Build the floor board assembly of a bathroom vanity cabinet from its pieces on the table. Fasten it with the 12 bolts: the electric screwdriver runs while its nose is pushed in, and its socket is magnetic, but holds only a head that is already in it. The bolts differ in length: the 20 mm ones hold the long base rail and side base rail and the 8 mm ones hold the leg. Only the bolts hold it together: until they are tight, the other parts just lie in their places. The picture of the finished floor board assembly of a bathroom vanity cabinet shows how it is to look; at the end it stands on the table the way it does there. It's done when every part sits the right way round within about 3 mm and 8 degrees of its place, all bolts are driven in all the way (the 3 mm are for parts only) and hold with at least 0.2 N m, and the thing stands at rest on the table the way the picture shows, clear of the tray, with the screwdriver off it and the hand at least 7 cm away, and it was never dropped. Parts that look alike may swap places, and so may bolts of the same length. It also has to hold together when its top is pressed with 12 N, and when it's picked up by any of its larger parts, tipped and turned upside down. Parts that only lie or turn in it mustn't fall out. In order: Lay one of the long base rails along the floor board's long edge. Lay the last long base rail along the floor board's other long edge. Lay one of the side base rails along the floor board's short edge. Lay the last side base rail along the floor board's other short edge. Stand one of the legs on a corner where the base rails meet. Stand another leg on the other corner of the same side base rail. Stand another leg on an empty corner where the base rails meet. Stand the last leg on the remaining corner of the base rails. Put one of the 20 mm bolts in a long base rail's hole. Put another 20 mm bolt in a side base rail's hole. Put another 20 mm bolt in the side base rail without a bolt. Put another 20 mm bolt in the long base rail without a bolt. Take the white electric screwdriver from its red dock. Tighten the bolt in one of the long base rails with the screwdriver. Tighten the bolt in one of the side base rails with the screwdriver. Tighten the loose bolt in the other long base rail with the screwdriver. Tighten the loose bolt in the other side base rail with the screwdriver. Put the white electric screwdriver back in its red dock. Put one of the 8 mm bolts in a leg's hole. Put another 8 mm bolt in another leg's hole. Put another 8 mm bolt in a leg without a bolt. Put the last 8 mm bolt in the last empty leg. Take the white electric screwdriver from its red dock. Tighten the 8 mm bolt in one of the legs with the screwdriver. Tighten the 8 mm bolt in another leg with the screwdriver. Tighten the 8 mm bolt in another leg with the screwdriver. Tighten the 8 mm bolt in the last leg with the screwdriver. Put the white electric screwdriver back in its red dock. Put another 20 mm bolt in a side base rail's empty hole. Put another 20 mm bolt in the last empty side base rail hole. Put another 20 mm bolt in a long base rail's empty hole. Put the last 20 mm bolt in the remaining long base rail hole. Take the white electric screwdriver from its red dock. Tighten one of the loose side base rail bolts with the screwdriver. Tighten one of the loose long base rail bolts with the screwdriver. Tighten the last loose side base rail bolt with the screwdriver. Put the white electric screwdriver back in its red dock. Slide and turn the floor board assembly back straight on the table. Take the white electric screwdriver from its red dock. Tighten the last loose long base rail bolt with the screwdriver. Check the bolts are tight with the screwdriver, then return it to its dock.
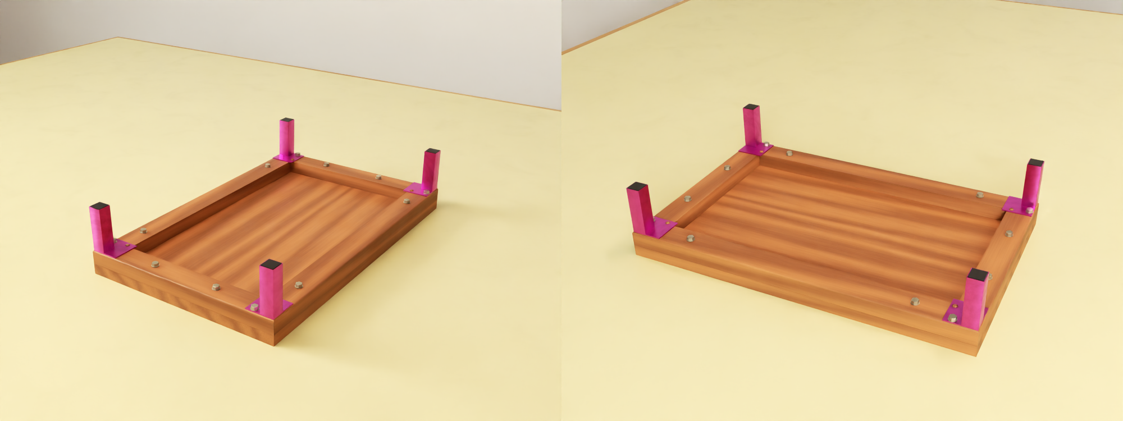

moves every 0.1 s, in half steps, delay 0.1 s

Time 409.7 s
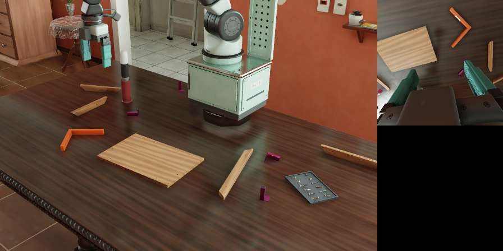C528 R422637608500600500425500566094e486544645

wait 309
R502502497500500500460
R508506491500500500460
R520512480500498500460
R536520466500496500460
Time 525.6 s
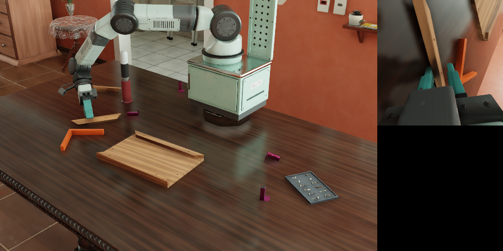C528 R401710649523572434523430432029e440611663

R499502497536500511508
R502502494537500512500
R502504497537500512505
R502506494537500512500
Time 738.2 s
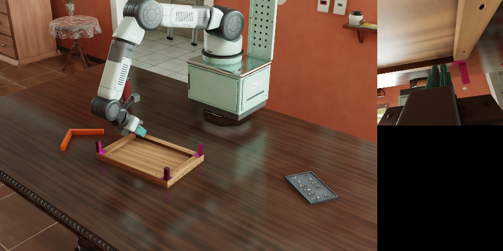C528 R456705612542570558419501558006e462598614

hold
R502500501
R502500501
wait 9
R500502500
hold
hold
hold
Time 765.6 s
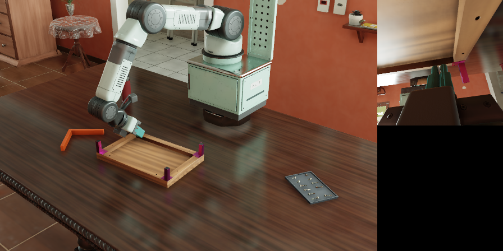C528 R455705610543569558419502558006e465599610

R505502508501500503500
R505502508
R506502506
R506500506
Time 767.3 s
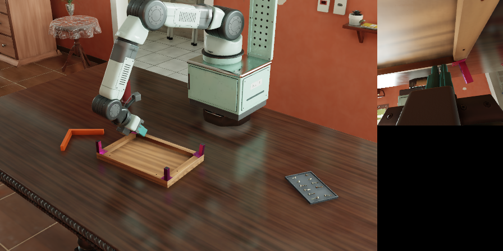C528 R457705613541570558419500558006e465596611

R503508502496500502500
R502506504496500502500
R502506504
hold
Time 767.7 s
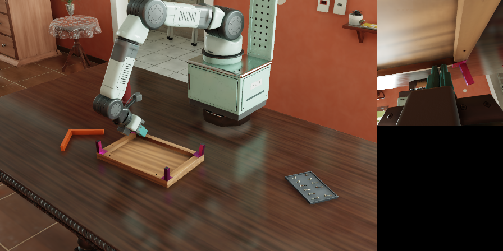C528 R457706613540572556419500558006e465595611

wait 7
R500500500
R500498500501500496500
R500498500500500493500
R500498500
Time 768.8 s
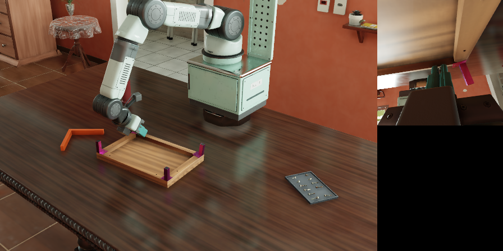C528 R457706613542571556419502558006e465596611

hold
hold
hold
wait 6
R498500499501500498500
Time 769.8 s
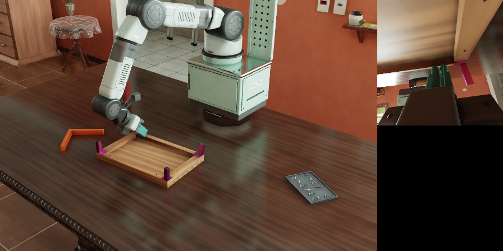C528 R457706613543571556419503558006e464596612

R498498499502500497500
R498498499502500497500
hold
R500500500
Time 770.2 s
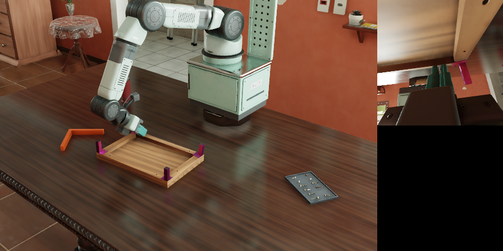C528 R457705613544569557419504558006e464597612

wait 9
R500502500
hold
R500502500
hold
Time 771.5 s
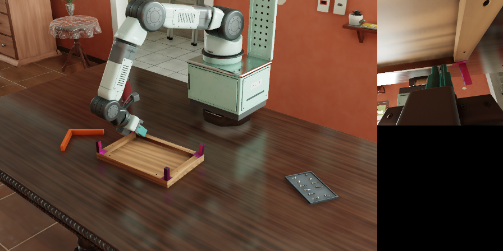C528 R457706613544569557419504558006e464598612

R500502500
R500502500
R500502500
hold
R500502500
hold
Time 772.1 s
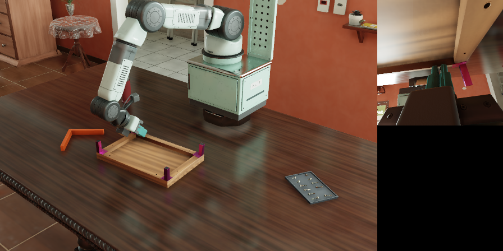C528 R457706613544569557419504558006e464598611

R500502500
hold
R500502500
hold
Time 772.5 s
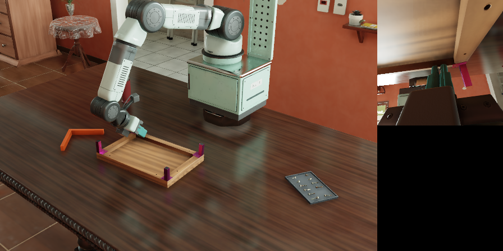C528 R457706613544569557419504558006e464598611

hold
hold
hold
Re508502491
hold
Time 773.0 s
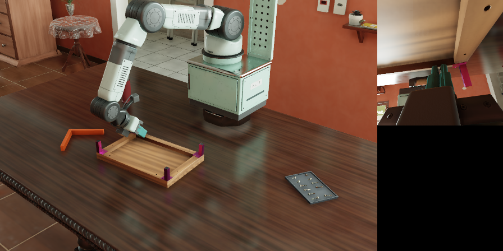C528 R457706613544569557419504558006e464598611

hold
hold
hold
hold
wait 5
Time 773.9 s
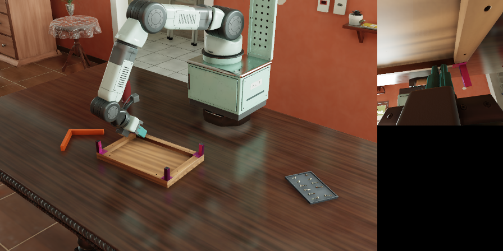C528 R457706613544569557419503558006e465598610

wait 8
R502498501
R502496501
R502496501503500499500
R502498501504500501500
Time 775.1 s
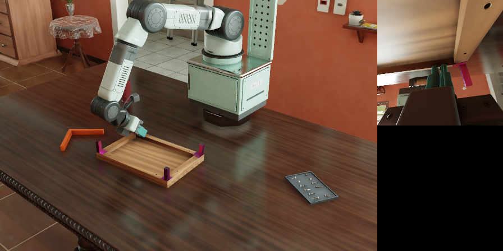C528 R457706613544569557419503558006e465598610

R500498500
hold
R500500500
hold
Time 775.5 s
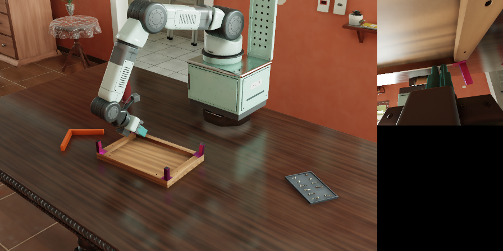C528 R457705613544568559419502558006e465598610

hold
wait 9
R500502500
hold
hold
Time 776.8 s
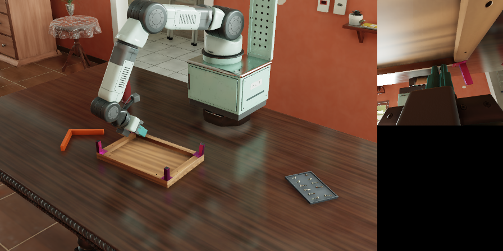C528 R457706613544568559419502558006e465598610

hold
hold
hold
R500502500
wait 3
R502502501
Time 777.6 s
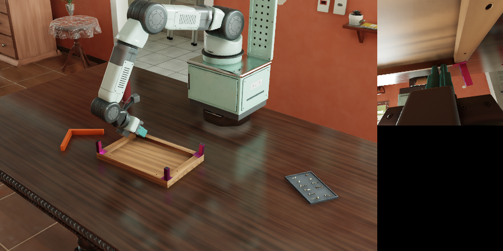C528 R457706613544568559419502558006e465599610

hold
hold
hold
hold
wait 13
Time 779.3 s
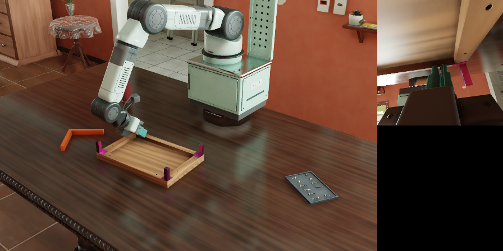C528 R457706613543568559419502558006e465599609

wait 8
R502498501
R502496501501500498500
R500498500504500498500
hold
R500500500503500499500
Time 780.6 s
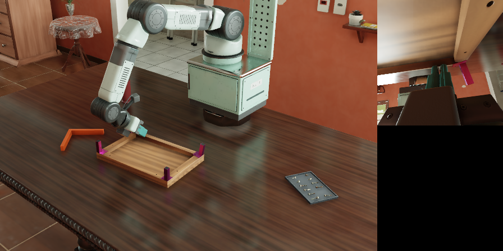C528 R457706613544567559419502558006e465599609

hold
hold
hold
hold
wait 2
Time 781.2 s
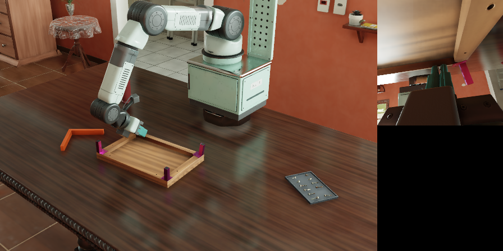C528 R457706613544567560419502558006e466600609

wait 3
R500500500501500498500
R498500499503500495500
hold
hold
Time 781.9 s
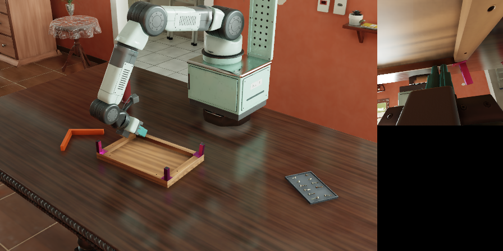C528 R457706613545565561419502558006e465601609

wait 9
R500502500
hold
hold
R500502500
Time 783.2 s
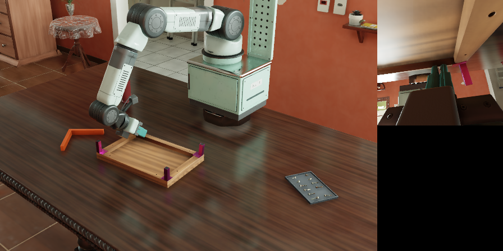C528 R457706613546565561419502558006e465602609

hold
hold
R500502500
hold
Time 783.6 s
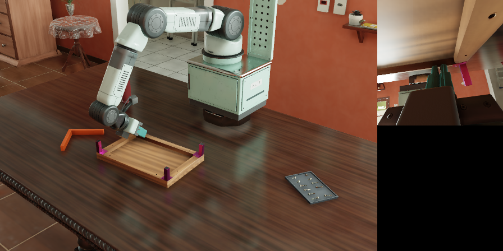C528 R457706613546565561419502558006e465602609

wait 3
R502502501
hold
R500500500
hold
hold
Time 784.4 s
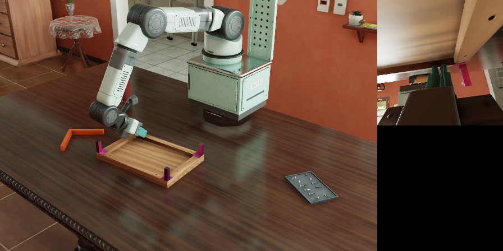C528 R457706613546565561419502558006e465602609

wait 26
R500496500
R502496501502500501500
R502498501502500504500
R502500501502500504500
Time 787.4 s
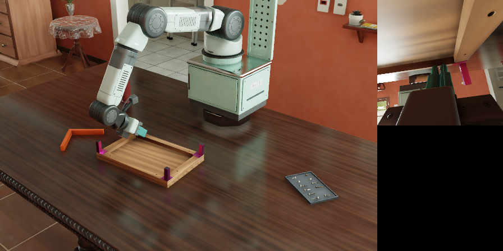C528 R457706613545565561419502558006e465601609

hold
R500500500
hold
hold
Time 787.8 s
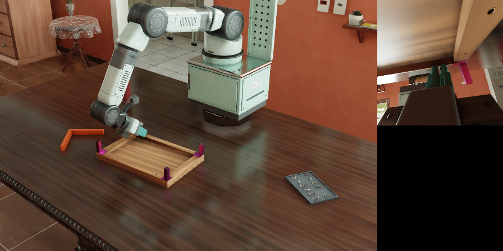C528 R457706613544565562419500558006e466601608

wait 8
R500502500
hold
R500502500
R500502500
hold
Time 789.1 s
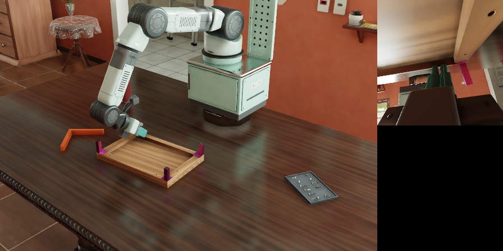C528 R457706613544565562419500558006e466601608

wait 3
R502502501
hold
hold
R500500500
hold
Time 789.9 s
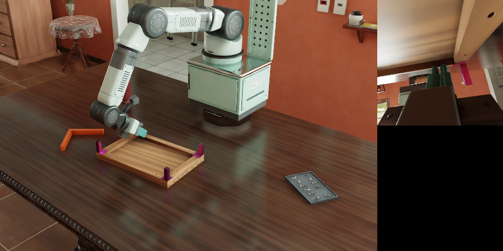C528 R457706613544565562419500558006e466602608

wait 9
R500498500
hold
R498496499
R496494495497500501500
R494494491494500501500
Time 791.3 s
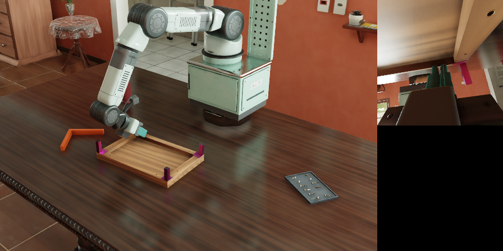C528 R457706613544565562419500558006e466601608

R492494487494500501500
R490496486494500501500
R490498486494500501500
R492498490
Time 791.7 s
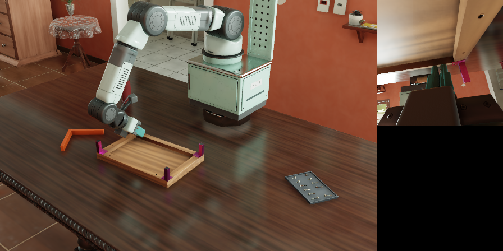C528 R455705611544567560419502558006e466600609

R496498495497500501500
hold
hold
hold
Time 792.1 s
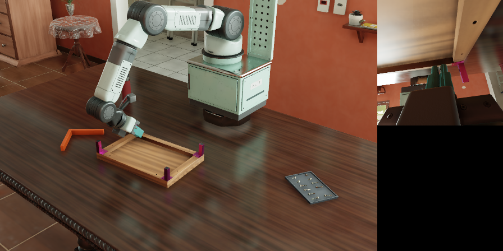C528 R454704609543569558419503558006e465600609

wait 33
R502502501
R504502505
R506502506499500502500
R505502508
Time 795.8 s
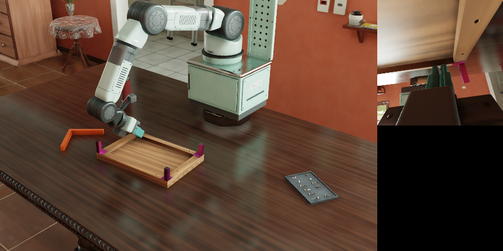C528 R455705610543569558419503558006e465599609

R505502508
R505502508
R506502506501500503500
R504502505
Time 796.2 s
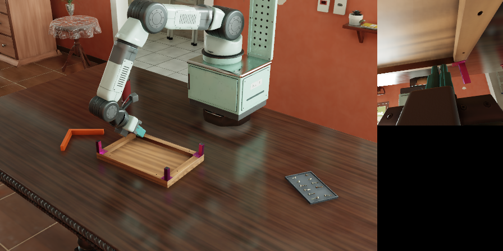C528 R456705611543570558419502558006e466598609

R504500505
R505502508
R505502508499500502500
R503502507
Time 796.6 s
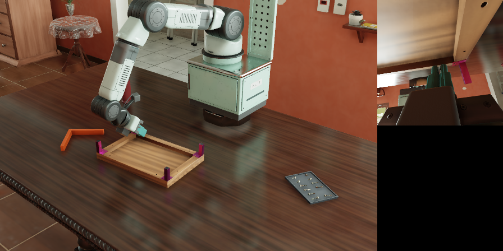C528 R457705613542570558419501558006e466597609

hold
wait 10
R502500501
hold
hold
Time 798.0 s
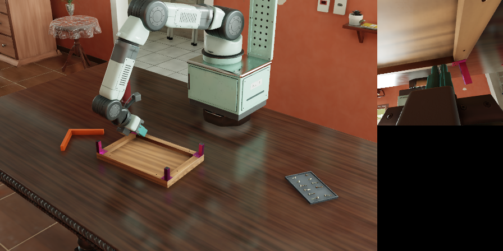C528 R457705613542571557419501558006e466596610

R502502501
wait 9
R502502501502500497500
R502504501503500495500
hold
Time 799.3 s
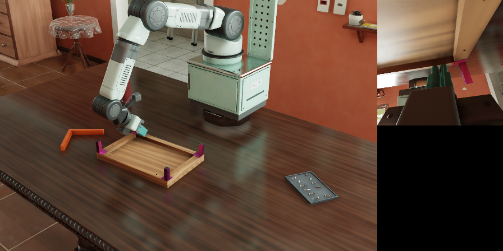C528 R457705613542570558418501558006e466597610

hold
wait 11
R502506501
hold
hold
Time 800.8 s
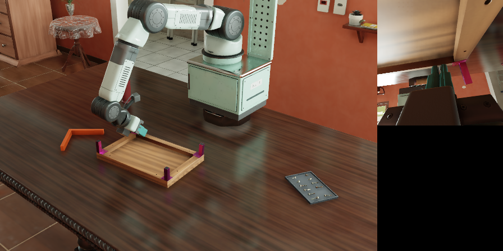C528 R457705613543569559418501558006e466598609

R500500500
hold
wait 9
R500498500
hold
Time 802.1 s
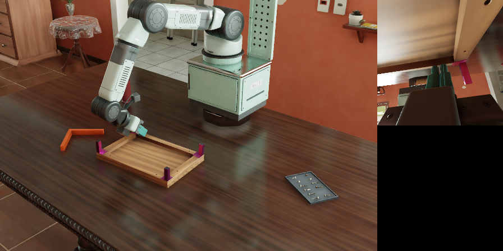C528 R457705613543569559419502558006e466598609

R498496499
R496494495
R492494490
R492496487
